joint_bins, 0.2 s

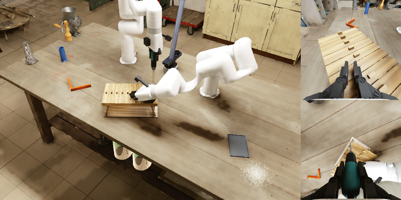R joints 35 -1 22 104 1 77 -99, 319 69 312, 0 0 -100, 41 91 0, 31. L joints -61 54 81 139 26 15 -104, 486 53 140, 5 -87 -49, -100 -6 0, 12. Camera 1419 793 1126, -63 -42 -65, -56 83 0

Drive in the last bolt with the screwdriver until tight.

131 132 131 125 126 127 135 1 128 128 128 128 128 128 128 35
